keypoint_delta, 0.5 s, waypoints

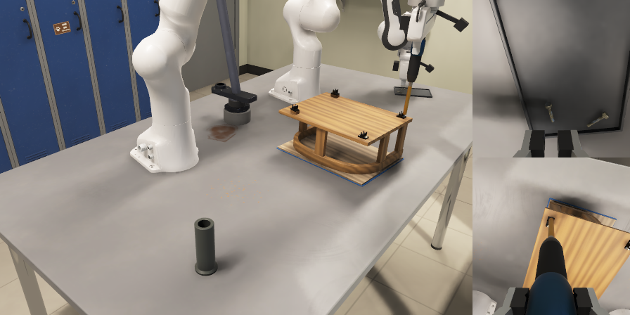R 491 281 1146, 2 100 -1, -50 0 -86, 34. L 723 578 1764, 1 100 0, -38 0 -92, 10. Camera 620, 0 47 88, 100 0 0

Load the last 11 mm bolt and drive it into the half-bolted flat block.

R501499499481500473515500532 L499503500500500500498500501
